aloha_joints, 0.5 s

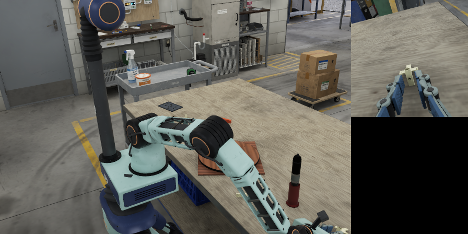R joints 80 68 17 84 74 50 -145, 478 -469 805, 89 13 -45, 15 -99 0, 24. Torso joints 330. Base. Camera -315 -1018 1635, 38 83 -41, 90 -44 -6
[1.396, 1.187, 0.295, 1.471, 1.293, 0.867, -2.524, 0.18, 0.330, 0.000, 0.000, 0.000]

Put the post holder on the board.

[1.364, 1.250, 0.309, 1.420, 1.310, 0.837, -2.538, 0.18, 0.330, 0.000, 0.000, 0.000]
